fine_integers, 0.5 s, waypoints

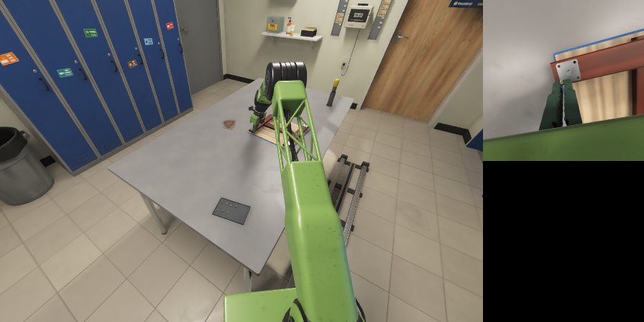R 1109 5 30, 13 14 -98, 73 -69 0, 6. Base. Head -5 42. Camera 23 187 748, 74 -7 -67, -9 -100 0
110866,452,3026,-27990,-12081,-2775,587,0,0,0,-886,7332

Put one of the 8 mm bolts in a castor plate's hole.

110951,398,2975,-27994,-12082,-2773,0,16,-7,0,-862,7344
